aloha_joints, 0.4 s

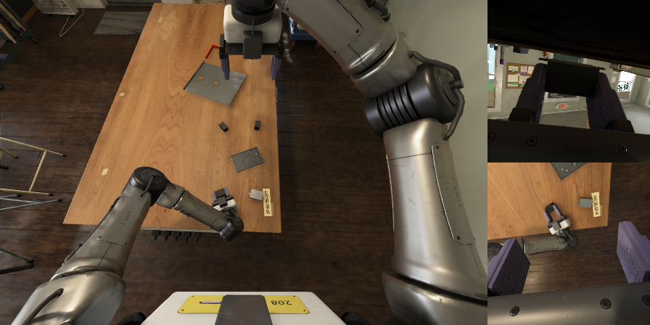R joints 94 12 -67 81 91 -115 70, 540 -14 515, -1 0 -100, 0 -100 0, 94. L joints 54 15 -129 107 -1 -114 -39, 350 104 35, 82 33 -47, -38 93 0, 44. Torso joints 414. Base. Head 0 69. Camera 216 0 778, 36 0 -93, 0 -100 0
[0.940, 0.256, -2.244, 1.864, -0.025, -1.991, -0.682, 0.47, 1.646, 0.204, -1.163, 1.412, 1.580, -2.000, 1.226, 1.00, 0.414, 0.000, 0.000, 0.000, 0.002, 1.200]

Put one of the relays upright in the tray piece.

[0.897, 0.275, -2.207, 1.837, -0.076, -1.971, -0.724, 0.36, 1.646, 0.204, -1.163, 1.412, 1.580, -2.000, 1.226, 1.00, 0.414, 0.000, 0.000, 0.000, 0.003, 1.200]
